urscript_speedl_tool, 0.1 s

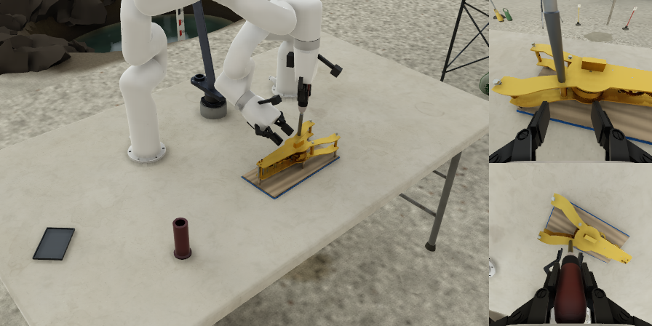R 195 775 1394, 4 100 -2, -33 0 -94, 30. L 137 947 1415, 74 46 -49, -56 1 -83, 60. Camera 1020, 1 60 80, 100 -2 0

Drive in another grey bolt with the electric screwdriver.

speedl(in_tool([0.000, 0.000, 0.000, 0.00, 0.00, 0.00]), a=5) # right
rq_move(255) # right
speedl(in_tool([0.000, 0.000, 0.000, 0.00, 0.00, 0.00]), a=5) # left
rq_move(82) # left
